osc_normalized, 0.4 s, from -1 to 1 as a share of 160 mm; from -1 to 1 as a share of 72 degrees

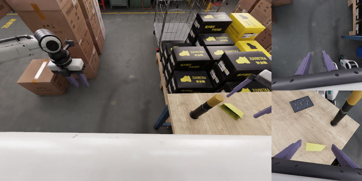R 359 -524 101, -27 36 -89, 80 61 1, 124. L 460 299 109, 0 0 -100, 2 -100 0, 44. Base. Camera 138 1 588, 52 1 -85, 1 -100 0

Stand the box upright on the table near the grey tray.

[0.000, -0.009, -0.028, 0.000, 0.000, 0.000, -0.93, 0.000, 0.000, 0.000, 0.000, 0.000, 0.000, 0.32, 0.002, 0.000, 0.000]
